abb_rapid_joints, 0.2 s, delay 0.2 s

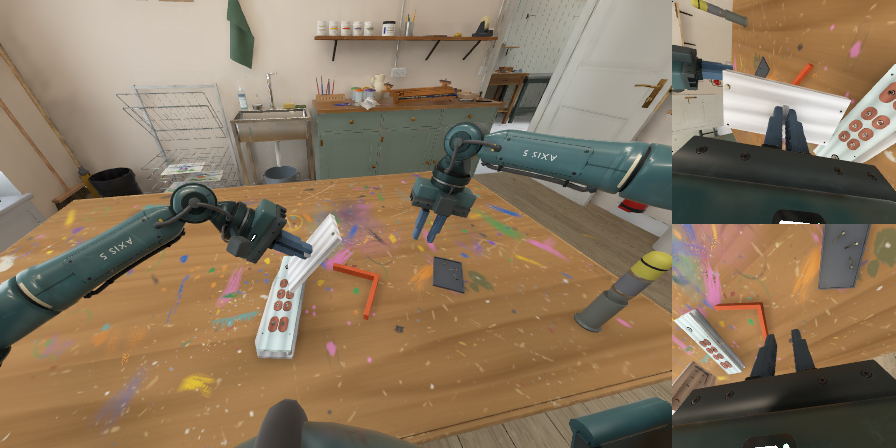R joints 105 56 -105 92 -72 83 54, 485 -285 938, -3 18 -98, -36 -92 -15, 22. L joints 67 33 -65 98 -79 60 -126, 471 -16 947, -1 -79 -62, -1 62 -79, 6. Torso joints 333. Base. Camera 115 -16 1276, 79 -15 -60, -18 -98 0
T_ROB_R: MoveAbsJ [105.4,56.1,-105.2,91.9,-71.8,83.4,54.4], vmax, fine, tool0;
T_ROB_R: g_MoveTo 22.0;
T_ROB_L: MoveAbsJ [67.0,33.4,-64.9,97.6,-78.9,60.0,-126.4], vmax, fine, tool0;
T_ROB_L: g_MoveTo 6.3;
Set_torso [332.9];
Set_base [0.0,0.0,0.0];

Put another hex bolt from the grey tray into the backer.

T_ROB_R: MoveAbsJ [104.3,56.5,-110.6,87.6,-79.4,83.4,83.8], vmax, fine, tool0;
T_ROB_L: MoveAbsJ [67.0,33.4,-64.8,97.7,-78.8,60.0,-126.3], vmax, fine, tool0;
T_ROB_L: g_MoveTo 0.1;
Set_base [0.0,0.2,0.0];
